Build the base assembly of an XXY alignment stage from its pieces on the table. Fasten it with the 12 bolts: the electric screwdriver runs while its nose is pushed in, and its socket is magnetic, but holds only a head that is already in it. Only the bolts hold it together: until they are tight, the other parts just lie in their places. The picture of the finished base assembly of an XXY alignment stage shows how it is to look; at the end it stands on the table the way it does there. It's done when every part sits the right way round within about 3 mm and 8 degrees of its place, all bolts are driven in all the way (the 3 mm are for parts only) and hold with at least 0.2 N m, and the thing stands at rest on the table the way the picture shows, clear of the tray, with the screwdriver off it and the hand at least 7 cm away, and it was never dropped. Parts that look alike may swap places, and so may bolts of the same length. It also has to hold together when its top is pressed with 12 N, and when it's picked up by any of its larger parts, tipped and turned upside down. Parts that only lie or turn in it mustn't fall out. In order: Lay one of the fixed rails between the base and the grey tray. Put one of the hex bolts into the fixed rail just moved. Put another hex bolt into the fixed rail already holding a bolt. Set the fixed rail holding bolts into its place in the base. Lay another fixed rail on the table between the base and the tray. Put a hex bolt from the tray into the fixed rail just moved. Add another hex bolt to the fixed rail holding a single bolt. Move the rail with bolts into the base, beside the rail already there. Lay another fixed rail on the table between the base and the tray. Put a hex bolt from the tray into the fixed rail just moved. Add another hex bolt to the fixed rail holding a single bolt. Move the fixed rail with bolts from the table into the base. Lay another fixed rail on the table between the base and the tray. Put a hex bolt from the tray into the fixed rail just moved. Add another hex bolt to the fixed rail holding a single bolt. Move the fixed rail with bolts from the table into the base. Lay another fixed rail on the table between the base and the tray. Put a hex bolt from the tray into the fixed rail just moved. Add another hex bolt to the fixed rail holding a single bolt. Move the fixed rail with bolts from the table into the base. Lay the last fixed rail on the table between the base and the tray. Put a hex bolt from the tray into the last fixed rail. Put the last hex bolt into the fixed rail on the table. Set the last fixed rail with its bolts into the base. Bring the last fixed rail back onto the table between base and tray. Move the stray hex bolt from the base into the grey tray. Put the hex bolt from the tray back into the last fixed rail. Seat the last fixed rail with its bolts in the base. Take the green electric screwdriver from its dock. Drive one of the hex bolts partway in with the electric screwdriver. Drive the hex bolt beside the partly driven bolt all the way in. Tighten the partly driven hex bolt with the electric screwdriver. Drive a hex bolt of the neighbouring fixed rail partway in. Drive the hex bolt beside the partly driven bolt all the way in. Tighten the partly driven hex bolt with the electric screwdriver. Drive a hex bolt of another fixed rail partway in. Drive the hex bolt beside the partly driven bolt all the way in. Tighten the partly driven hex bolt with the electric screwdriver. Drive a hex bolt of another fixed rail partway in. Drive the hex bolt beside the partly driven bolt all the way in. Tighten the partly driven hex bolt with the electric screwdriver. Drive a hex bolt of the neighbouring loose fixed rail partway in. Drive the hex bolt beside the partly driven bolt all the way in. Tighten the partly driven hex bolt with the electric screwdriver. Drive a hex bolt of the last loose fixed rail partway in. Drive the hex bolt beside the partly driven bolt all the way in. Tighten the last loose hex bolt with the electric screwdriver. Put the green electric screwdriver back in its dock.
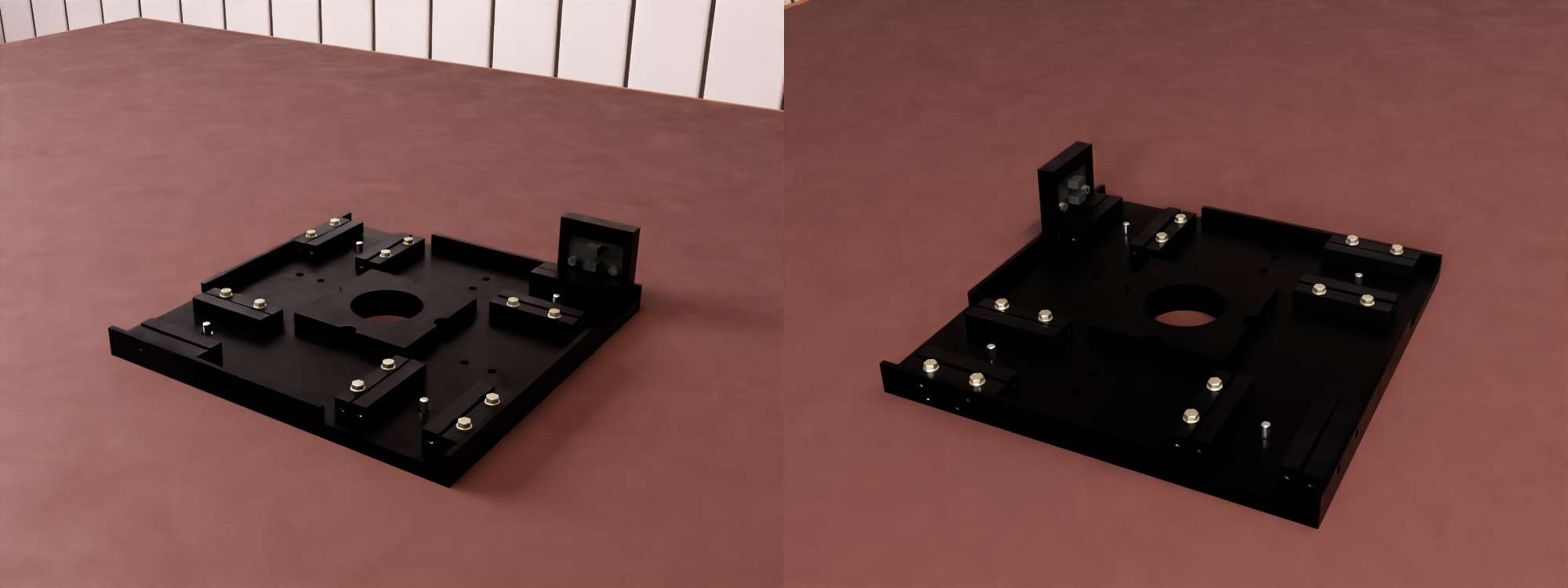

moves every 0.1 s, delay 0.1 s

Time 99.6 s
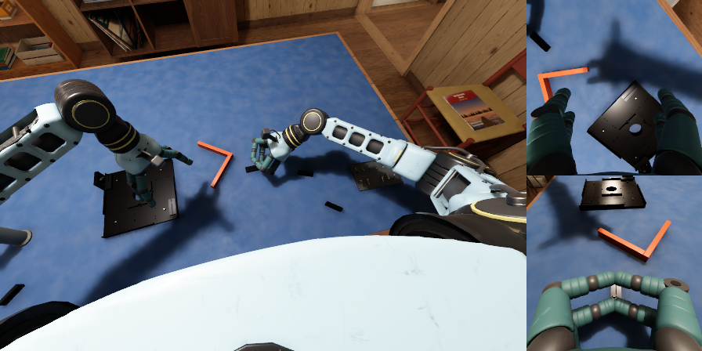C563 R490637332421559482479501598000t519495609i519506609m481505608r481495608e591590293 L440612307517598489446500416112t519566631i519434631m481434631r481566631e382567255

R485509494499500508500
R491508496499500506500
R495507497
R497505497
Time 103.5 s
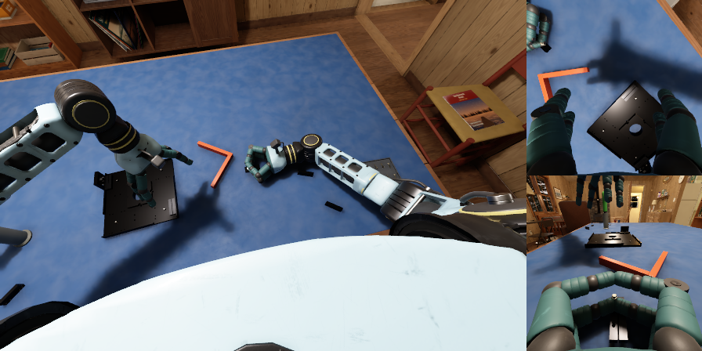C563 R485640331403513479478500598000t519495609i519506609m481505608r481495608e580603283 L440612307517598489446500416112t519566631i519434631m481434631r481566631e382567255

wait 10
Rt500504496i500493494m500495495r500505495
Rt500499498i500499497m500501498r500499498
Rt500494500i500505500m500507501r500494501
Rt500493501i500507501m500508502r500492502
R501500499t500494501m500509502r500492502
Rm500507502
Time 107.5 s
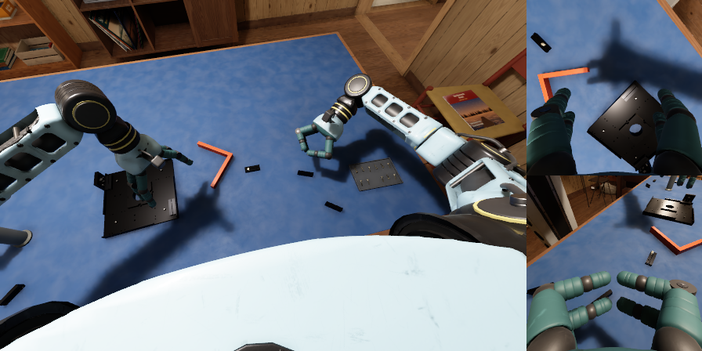C563 R535626332443558441428499569006t519489609i519511609m481511609r481489609e600580294 L440612307517598489446500416112t519566631i519434631m481434631r481566631e381567255

R566497500518471486500
R567497499518472487500
R567498499519472488500
R567501498520472490500
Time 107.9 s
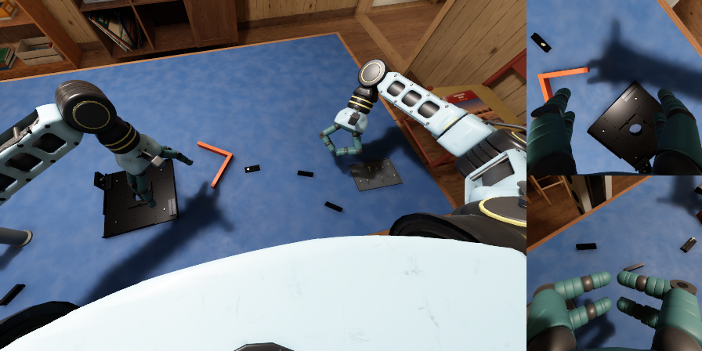C563 R553626331466573441412499548006t519489609i519511609m481511609r481489609e604574294 L440612307517598489446500416112t519566631i519434631m481434631r481566631e381567255

R566505497520472492500
R565511496520472494500
R564516497520473495500
R563521497520474496500
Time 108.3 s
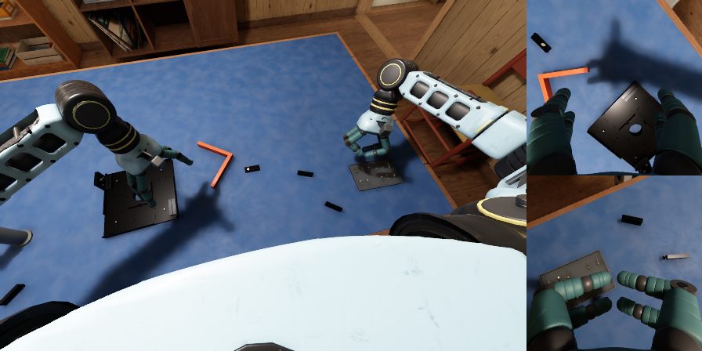C563 R576629331491588454401499517006t519489609i519511609m481511609r481489609e614564286 L440612307517598489446500416112t519566631i519434631m481434631r481566631e381567255

R559523498519476498500
R554522498518478499500
R544518499515482500500
R533513499511486500500
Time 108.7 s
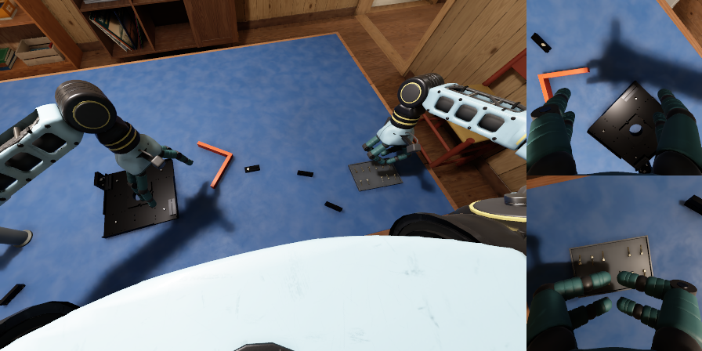C563 R594636330501596471400499493006t519489609i519511609m481511609r481489609e620555278 L440612307517598489446500416112t519566631i519434631m481434631r481566631e381567255

R521507499507491500500
hold
R504501499
hold
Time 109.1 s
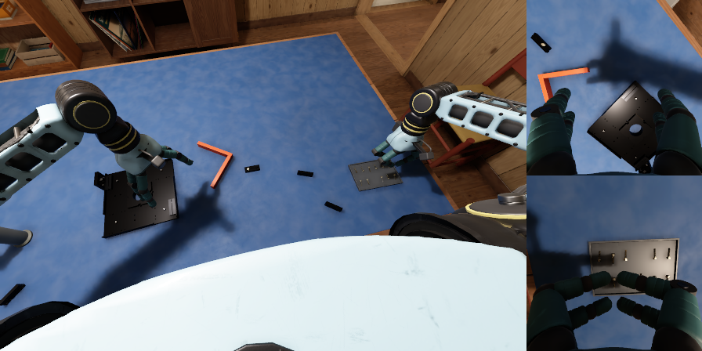C563 R599638330503597476401499485006t519489609i519511609m481511609r481489609e621552276 L440612307517598489446500416112t519566631i519434631m481434631r481566631e381567255

hold
hold
hold
hold
hold
hold
hold
R500499499
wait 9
R500500498
R501501494
R502503487500501500500
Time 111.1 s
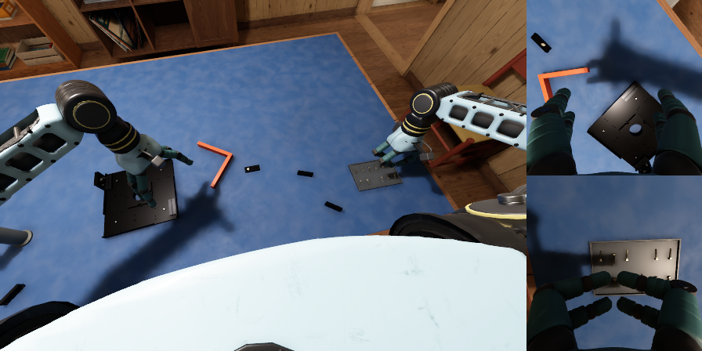C563 R599639330503597477401499485006t519489609i519511609m481511609r481489609e621552276 L440612307517598489446500416112t519566631i519434631m481434631r481566631e381567255

R503505478
R504508471
R505511469501502500500
R504514470
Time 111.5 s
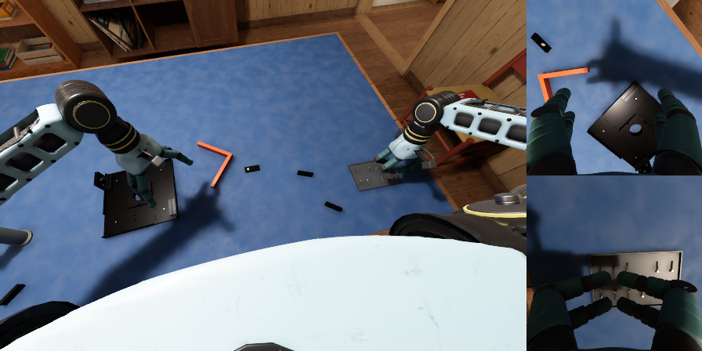C563 R600641323503597477401500486006t519489609i519511609m481511609r481489609e622546273 L440612307517598489446500416112t519566631i519434631m481434631r481566631e381567255

R502515479
R501516486
R500515493
R500513496
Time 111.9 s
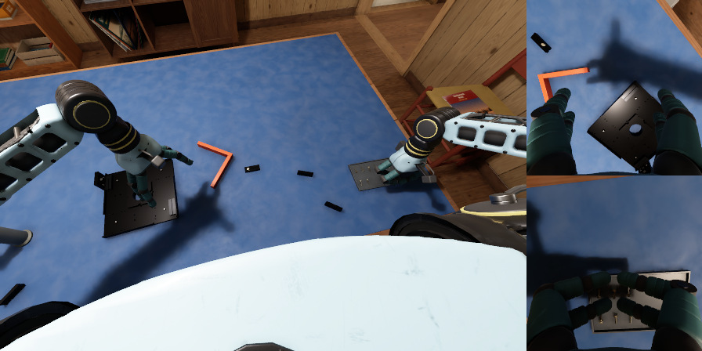C563 R601646318502597477401500487006t519489609i519511609m481511609r481489609e623545272 L440612308517598489446500416112t519566631i519434631m481434631r481566631e381567255

R500510498
R500507499
R500505499
hold
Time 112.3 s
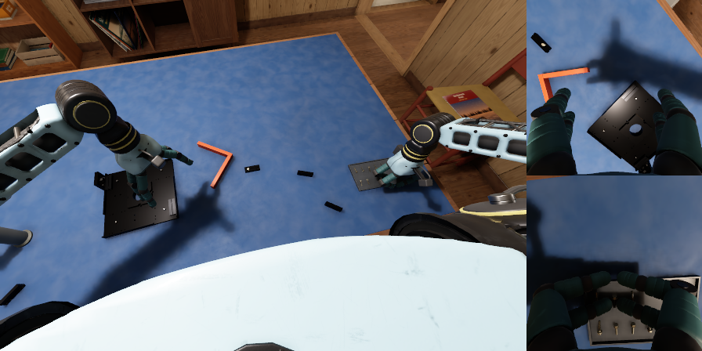C563 R601649317502597477401500487006t519489609i519511609m481510608r481490608e622546272 L440612307517598489446500416112t519566631i519434631m481434631r481566631e381567255

R500503499m500501501r500499501
hold
R500502499499500500500t500505500i500495500m500497502r500503502
hold
Rt500505500i500495500m500497502r500503502
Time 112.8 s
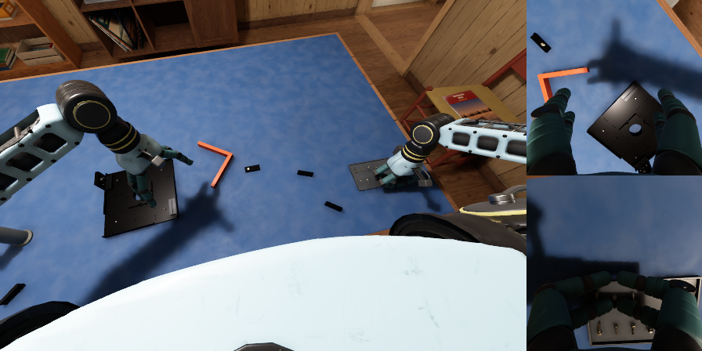C563 R601649318503597478401500487002t519491609i519509609m481509608r481491608e623547273 L440612308517598489446500416112t519566631i519434631m481434631r481566631e382567256

R500502499t500504500i500496500m500496502r500504502
Rt500502498i500498498m500499500r500501500
Rt500503497i500495496m500497498r500503498
Ri500495496
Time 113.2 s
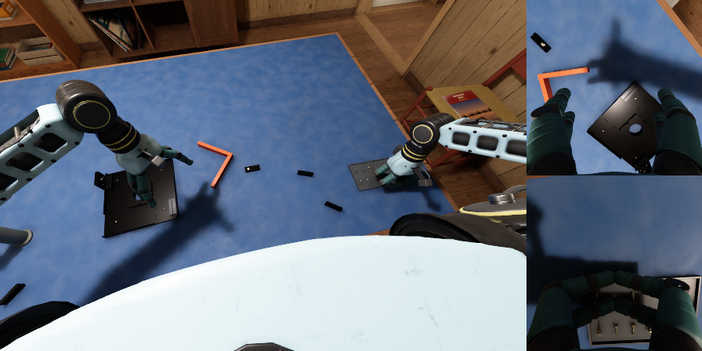C563 R601649318503597477401500487000t519494609i519507610m481506608r481495608e623547273 L440612308517598489446500416112t519566631i519434631m481434631r481566631e382567256

Rm500498499r500502499
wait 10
R500499499
R500496499
R499492499
R498485499500501500500
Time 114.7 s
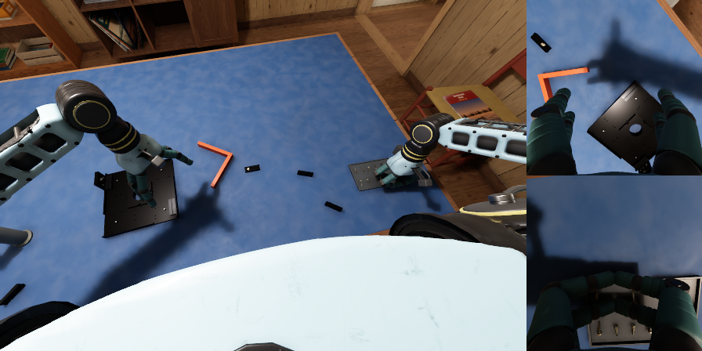C563 R601649318502597477401500487000t519494609i519506609m481505607r481495607e623547273 L440612308517598489446500416112t519566631i519434631m481434631r481566631e381567255

R496479499500503500500t500503498i500495497m500498499r500502499
R491475500500508500500i500494496m500497498r500503498
R485474501499514500500t500504498m500496498r500504498
R476476503498523500500t500504497i500493495m500496497r500504497
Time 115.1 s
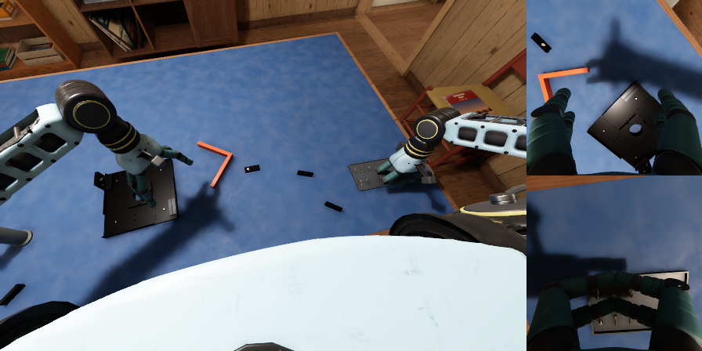C563 R599643318501597477400500492000t519494609i519506609m481505607r481495607e623542271 L440612307517598489446500416112t519566631i519434631m481434631r481566631e381567255

R469479505498530500500t500505497m500495497r500505497
R461485507498537500500t500505496i500492494m500495496r500505496
R455491507498541501500m500494496r500506496
R452497507498543501500t500505496i500491493m500494495r500506495
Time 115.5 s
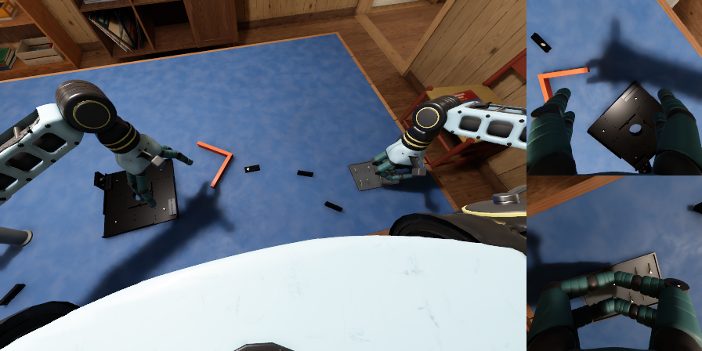C563 R592637320496597476402500518000t519495609i519506609m481505607r481495608e623543272 L440612307517598489446500416112t519566631i519434631m481434631r481566631e381567255

R452501506498543502500t500506496m500493495r500507495
R454501506498540502500
R457499506497535503500
R459497506497529504500
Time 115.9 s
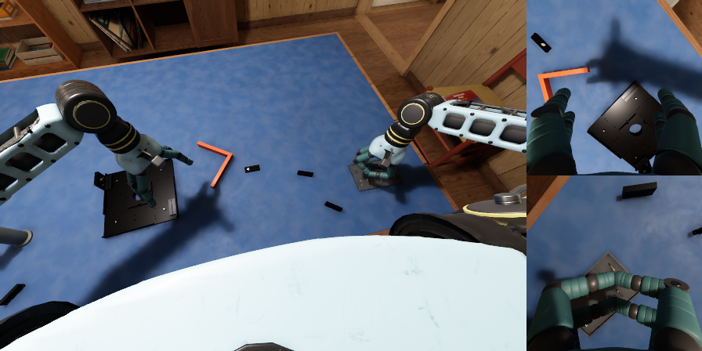C563 R577637323484596478420500559000t519495608i519506609m481505608r481495608e622548274 L440612307517598489446500416112t519566631i519434631m481434631r481566631e381567255

R460495506496523505500
R459493507496518506500
R458492508496514506500
R456492508495512507500
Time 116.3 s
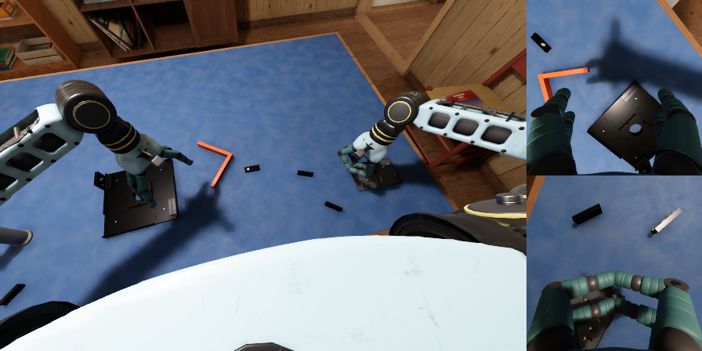C563 R563635326473594480441500581000t519495608i519506609m481505608r481495608e620556278 L440612307517598489446500416112t519566631i519434631m481434631r481566631e381567255

R453493507495511508500e488524516
R451495507495510509500
R448496507495510510500
R446498508495511511500
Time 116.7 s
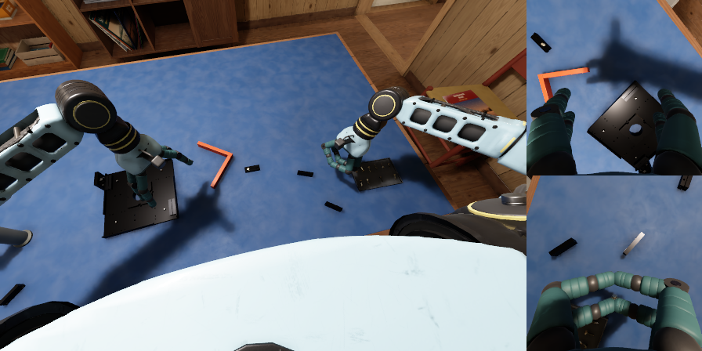C563 R549633329463591479451500587000t519495608i519506609m481505608r481495608e616564283 L440612307517598489446500416112t519566631i519434631m481434631r481566631e381567255

R444499509495511511500
R443500509495512512500
R442501508495512512500
R441504508496512512500
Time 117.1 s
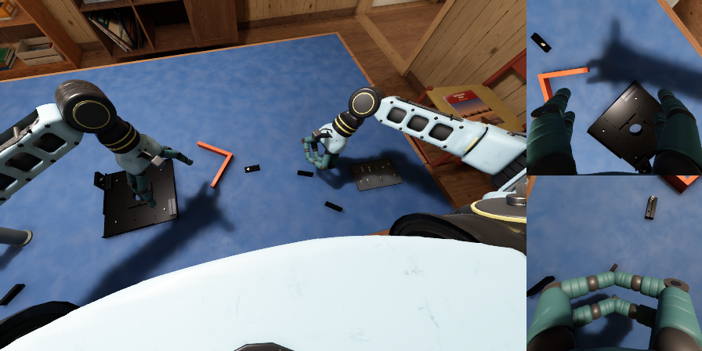C563 R531633332451584479461501592000t519495608i519506609m481505608r481495608e609573288 L440612307517598489446500416112t519566631i519434631m481434631r481566631e381567255

R442507508496512512500
R447509508497511511500
R455510507498510510500
R467509505499507508500
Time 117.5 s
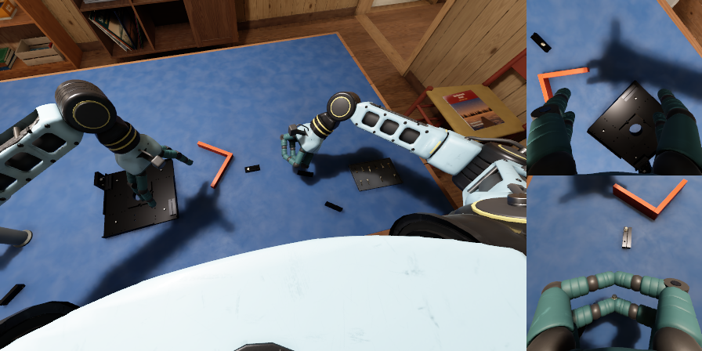C563 R514635335439577482473501596000t519495608i519506609m481505608r481495608e601581291 L440612307517598489446500416112t519566631i519434631m481434631r481566631e381567255

R477507503500505505500
R487504502500503503500
hold
hold
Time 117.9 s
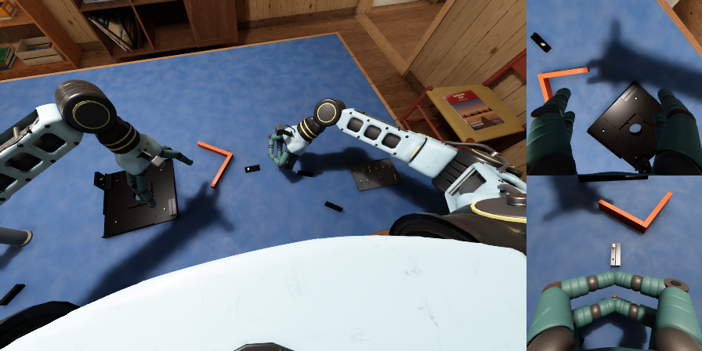C563 R507637336434573484477501597000t519495608i519506609m481505608r481495608e599584292 L440612307517598489446500416112t519566631i519434631m481434631r481566631e381567255

hold
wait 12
R499499499500500501500
R495499498500501502500e500499501
R490499496499501505500
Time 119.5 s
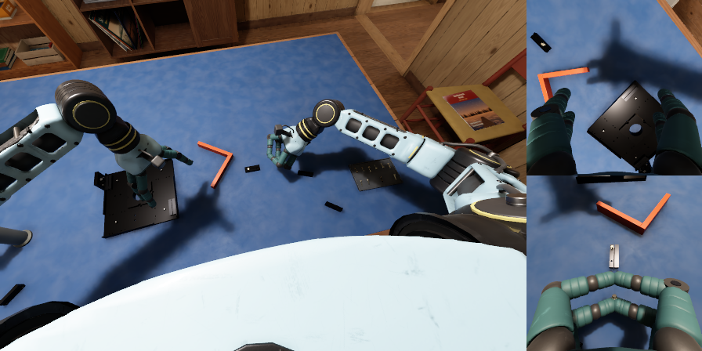C563 R506637337433573485478500598000t519495608i519506609m481505608r481495608e598584292 L440612307517598489446500416112t519566631i519434631m481434631r481566631e381567255

R481498492498501509500
R474498490497502513500
R470500488497502515500
R469503489497502515500
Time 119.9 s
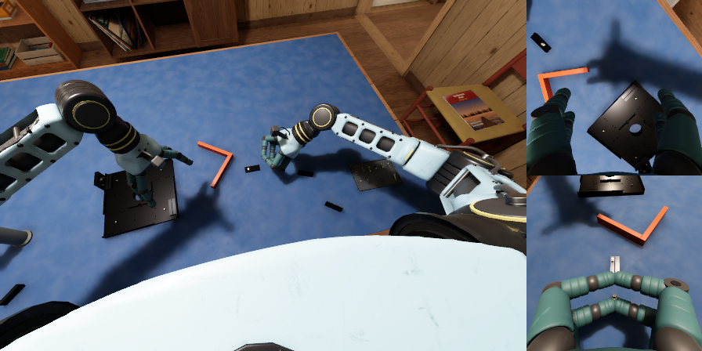C563 R498637334425564484480501598000t519495608i519506609m481505608r481495608e596587291 L440612307517598489446500416112t519566631i519434631m481434631r481566631e381567255

R474506491498502514500
R479509493498501511500
R487509495499501508500
R492508497499500506500
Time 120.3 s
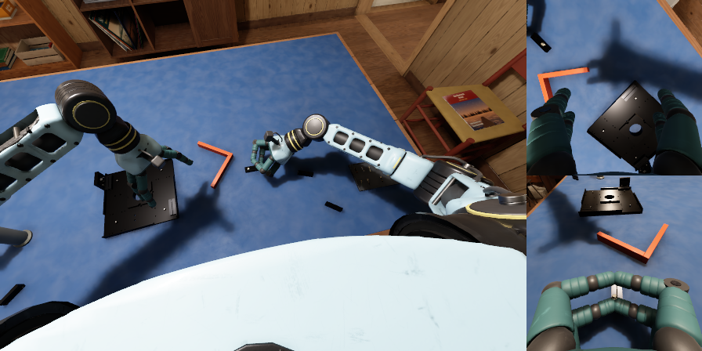C563 R491639332417553484481500598000t519495608i519506609m481505608r481495608e592592289 L440612307517598489446500416112t519566631i519434631m481434631r481566631e382567255

R495506497
R497506498
R498504498
R498504498
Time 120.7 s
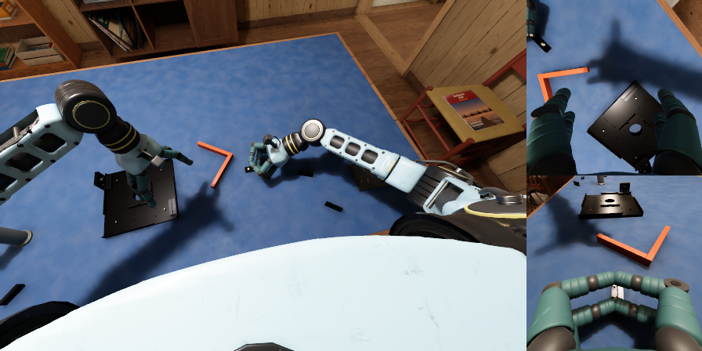C563 R489641332415551483481500598000t519495608i519506609m481505608r481495608e591594288 L440612307517598489446500416112t519566631i519434631m481434631r481566631e382567255

R499503499
R499503499
R499502499
R499502499
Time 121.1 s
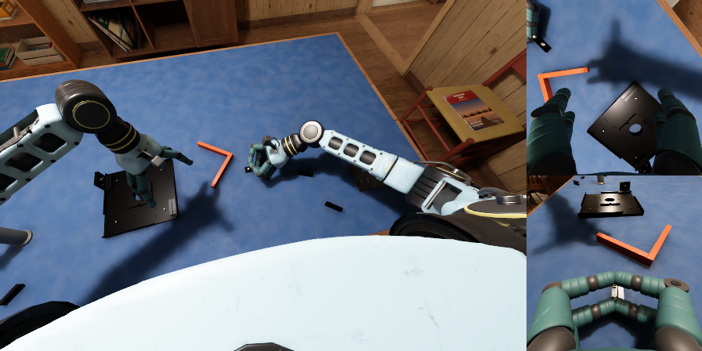C563 R489642332415551483481500598000t519495608i519506609m481505608r481495608e590594288 L440612307517598489446500416112t519566631i519434631m481434631r481566631e382567255

R499502499
hold
R499501499
hold
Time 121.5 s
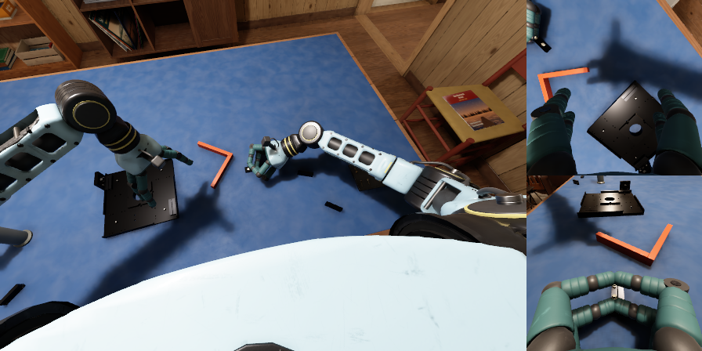C563 R489642332415551483481500598000t519495608i519506609m481505608r481495608e590595288 L440612307517598489446500416112t519566631i519434631m481434631r481566631e382567255

R498500499500500502500
R498500499499500505500
R499499499498500509500
R501499500498500512500
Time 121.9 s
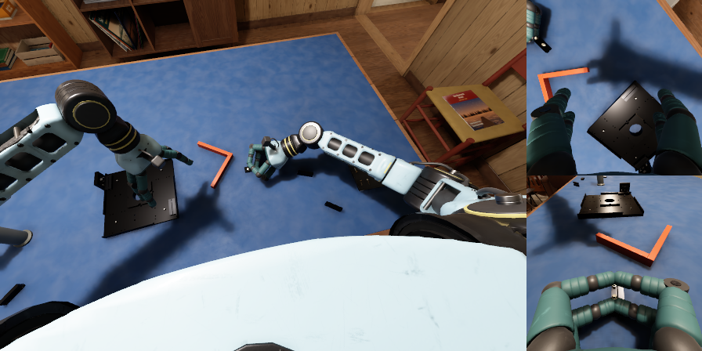C563 R488642332414548483481500598000t519495608i519506609m481505608r481495608e589595288 L440612307517598489446500416112t519566631i519434631m481434631r481566631e381567255

R502499500497500515500
R503499500497500517500
R504499500497501517500
R504499500497501517500
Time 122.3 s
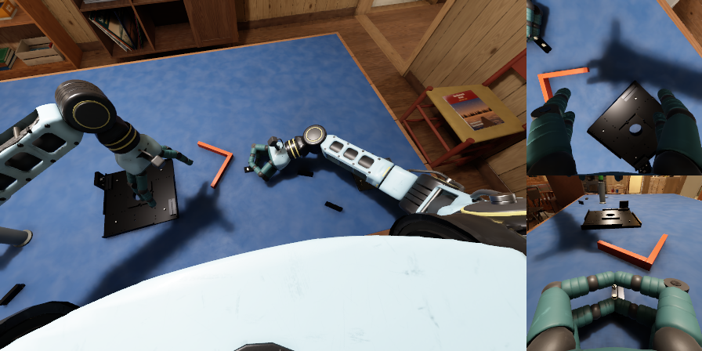C563 R489641332407533482481500598000t519495608i519506609m481505608r481495608e587599284 L440612307517598489446500416112t519566631i519434631m481434631r481566631e381567255

R504499500496501517500
R504499500497500517500
hold
R502499499499500508500
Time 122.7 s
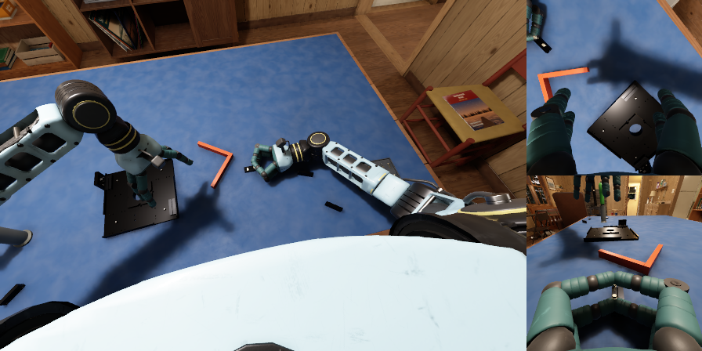C563 R490641332403516481481500598000t519495608i519506609m481505608r481495608e584602281 L440612307517598489446500416112t519566631i519434631m481434631r481566631e382567255

hold
hold
hold
hold
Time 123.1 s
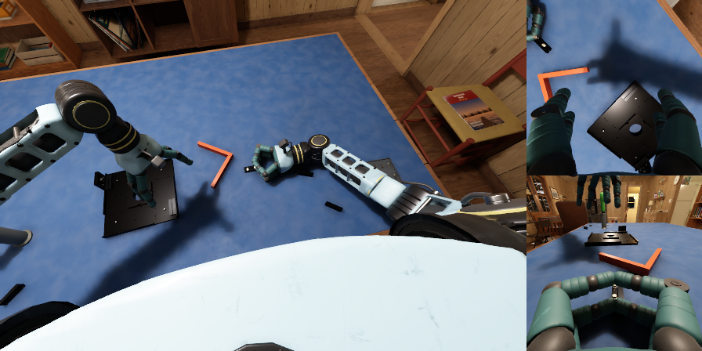C563 R490640332403513481481500598000t519495608i519506609m481505608r481495608e583603281 L440612307517598489446500416112t519566631i519434631m481434631r481566631e382567255

hold
hold
hold
hold
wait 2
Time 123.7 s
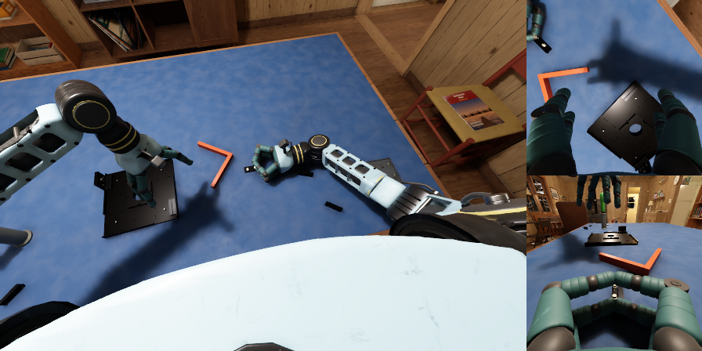C563 R490640332403513481481500598000t519495608i519506609m481505608r481495608e583603281 L440612307517598489446500416112t519566631i519434631m481434631r481566631e382567255

hold
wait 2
Rt500504496i500492494m500494495r500506495 L502501500t500489500i500511500m500511500r500489500
Rt500500498i500498497m500499498r500501498 L506503502500498500500t500488500i500512500m500512500r500488500
Rt500494500i500504499m500505500r500494500 L513506506501494501500t500489500i500511500m500511500r500489500
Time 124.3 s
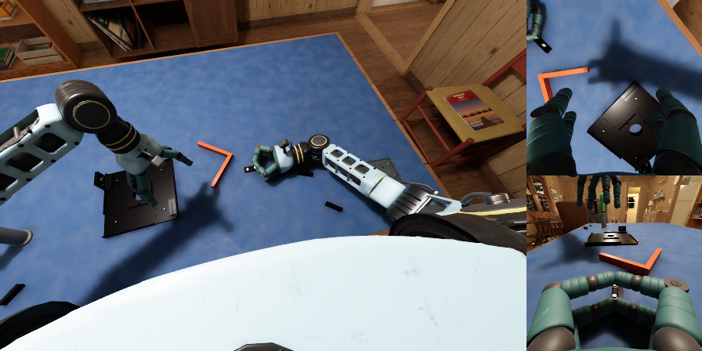C563 R490640332403513481481500598000t519495608i519506609m481505608r481495608e583603281 L440612307517598489446500416105t519560632i519439632m481439632r481561632e382567255

Rt500493501i500507501m500508502r500492502 L521511510501490501500t500489499i500511499m500511499r500490499
Rt500494501m500509502r500492502 L531515515501486502500t500489499i500511500m500511500r500489500
L540519519501482502500t500489494i500511496m500511496r500489496
R501500500m500505501 L547522522501479502500t500486486i500512488m500512488r500488489
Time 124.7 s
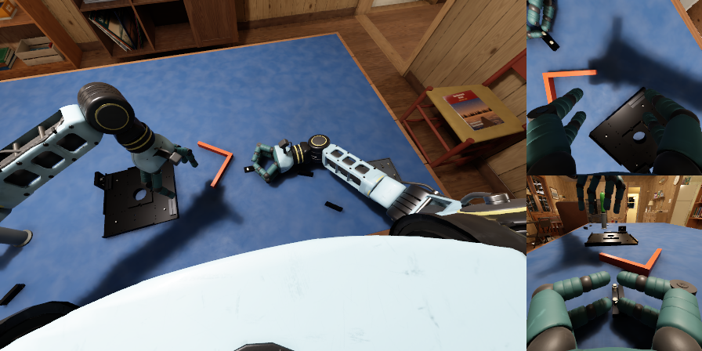C563 R490640332403513481481500598008t519487609i519512609m481513609r481488609e583603281 L449617312517598491458499409074t519544630i519454631m481454631r481546631e387571262

R503499500 L551524523502477502500t500484483i500516484m500516484r500485484
R505497500i500501500 L552525524502476503500t500487486i500515484m500515484r500485484
R508493501 L553525525502475503500t500491491i500511488m500511488r500488488
R513489502500500498500m500499500 L554526525502475503500t500492495i500508492m500508492r500491492
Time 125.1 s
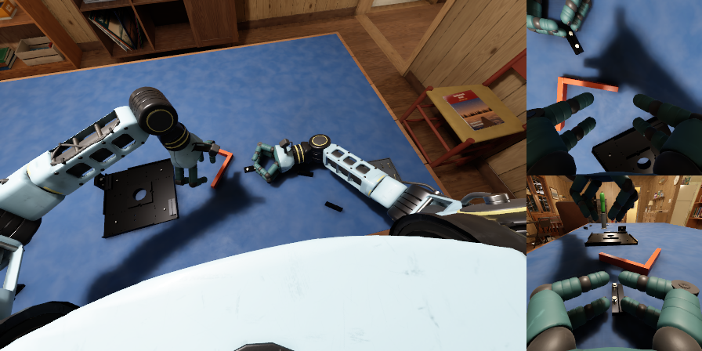C563 R491640332403513481481500598009t519487609i519513609m481515609r481487609e583603281 L462623318515599495478499402042t519528613i519470616m481470616r481531616e395576269

R520484503500500496500m500498500 L554526525502476502500t500498498i500508495m500508495r500492495
R528479504502499492500e530481504 L551525523501477502500t500498499i500502498m500502498r500498498
R537476504503498485500 L546522521501479502500t500498500i500502499m500502499r500498499
R545475503506497476500 L539519517501482502500t500498499i500502499m500502499r500498499
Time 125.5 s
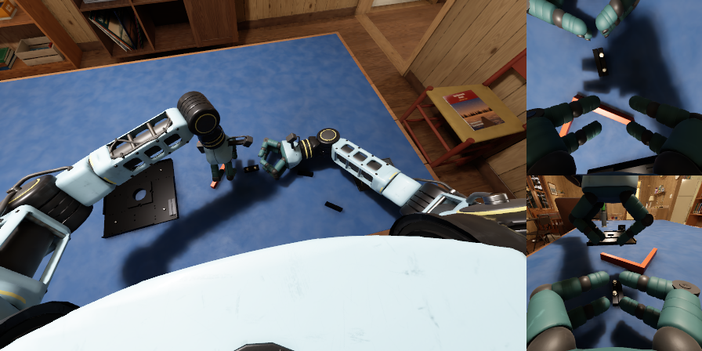C563 R499634333404521481481500598010t519487609i519513609m481514609r481487609e592598281 L480632327513599499506499400031t519523610i519476610m481476610r481523610e413582279

R553476501508496467500 L529515512502487501500t500497498i500506497m500506497r500494497
R558478499510496461500 L518510507502491501500t500495496i500509495m500509495r500491495
R561479498511496457500 L509506503t500499500i500501500m500501500r500499500
R561480498511496455500 Li500498502m500498502
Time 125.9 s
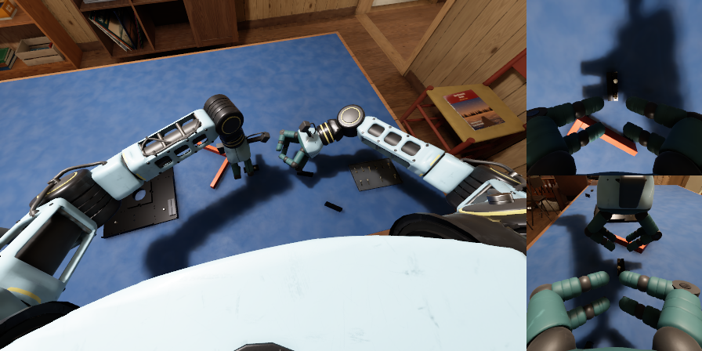C564 R516629333419556481477499597010t519487609i519513609m481513609r481487609e607581283 L487636330511599502518500402020t519519607i519483606m481483606r481517607e420584282

R561481499512496454500 Lt500502502
R560482500512496456500
R557484501512496459500
R549487501510497465500 Lr500501500
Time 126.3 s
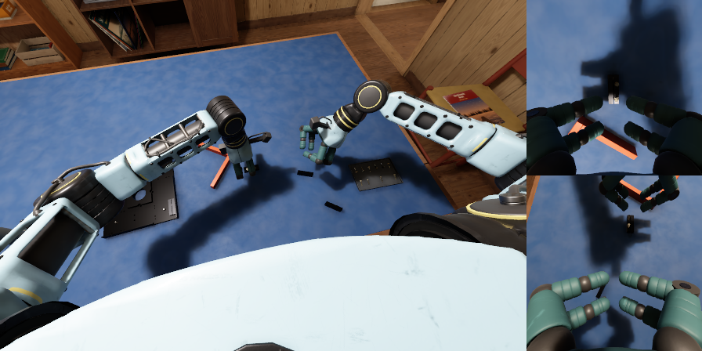C563 R535624333454588487473499596010t519487609i519513609m481513609r481487609e614567284 L487637331511599502519500402025t519521609i519480609m481480609r481520609e421584282

R537490501508497473500
R525494500505498482500
hold
hold
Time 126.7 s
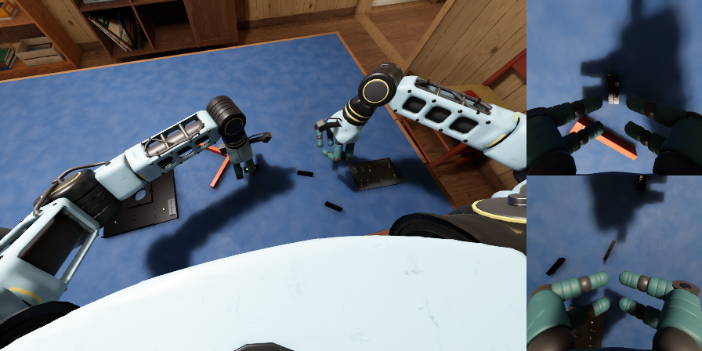C563 R546622334476597493470500595010t519487609i519513609m481513609r481487609e615563284 L487637331511599502519500402025t519521609i519479609m481479609r481521609e420584282

R502499499501500497500
hold
hold
R499499499500500500500
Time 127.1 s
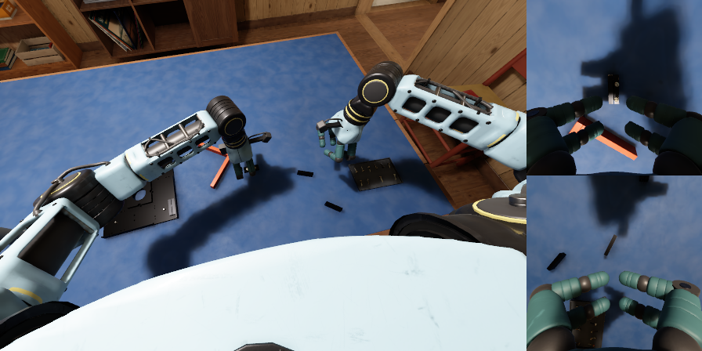C563 R547622334478597494470500595010t519487609i519513609m481513609r481487609e615563284 L487637331511599502519500402025t519521609i519479609m481479609r481521609e420584282

hold
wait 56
L502501500
L506503500
L512508502500499500500
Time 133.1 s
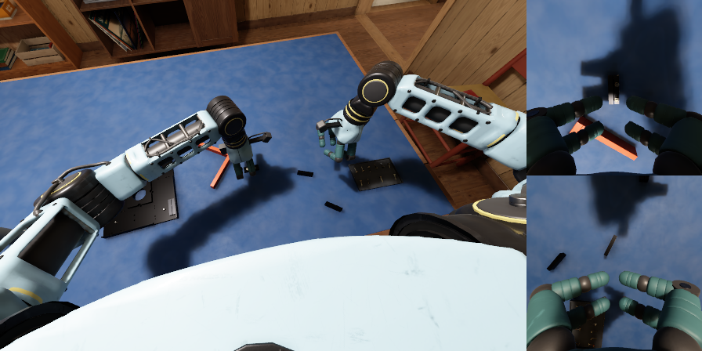C563 R546622334478597493470500595010t519487609i519513609m481513609r481487609e615563284 L488637331511599502519500402025t519521609i519479609m481479609r481521609e421584282

L517512503500498500500
L520515504
L520516504
L515516502501499499500
